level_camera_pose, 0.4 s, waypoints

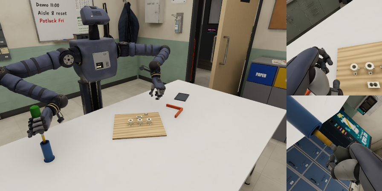R -507 437 607, -75 7 -66, 66 16 -73, 0, tips 36 63 103, 20 35 72, 5 33 72, -9 28 68, -21 28 67. L 66 472 1010, -22 97 -12, -48 0 88, 24, tips 16 -20 107, 16 -75 108, 6 -44 75, -10 -40 66, -22 -39 59. Camera 624, 0 41 91, 100 0 0
R373609402425507434566516427000t500500500i500500500m500500500r500500500l500500500 L516618503478597488452500588024t500500500i500500500m500500500r500500500l500500500

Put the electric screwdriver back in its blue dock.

R373614402426507434567515427000t498503499i501510484m499509483r499513486l499511478 L517618503478597487452500588025r500501499
